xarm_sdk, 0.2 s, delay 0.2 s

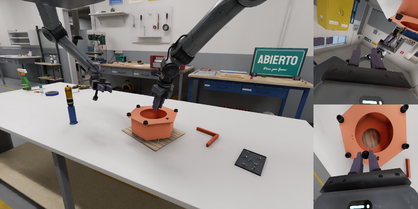R 319 -137 953, 12 37 -92, 99 -11 8, 21. L 226 131 1007, -32 -95 -1, 93 -31 -20, 31. Base. Camera -272 -577 1221, 75 57 -33, 61 -80 2
right.set_servo_cartesian([318.5, -137.4, 952.6, 175.0, -22.1, 85.4])
right.set_gripper_position(188)
left.set_servo_cartesian([226.3, 130.8, 1007.4, -93.4, 78.6, 158.2])
left.set_gripper_position(281)
base.move(0.0, 0.0, 0.0)

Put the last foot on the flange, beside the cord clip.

right.set_servo_cartesian([354.1, -203.1, 934.6, 179.9, -0.7, 91.8])
right.set_gripper_position(108)
left.set_servo_cartesian([226.5, 131.2, 1007.4, -93.6, 78.6, 158.1])
base.move(0.2, 0.0, 0.0)
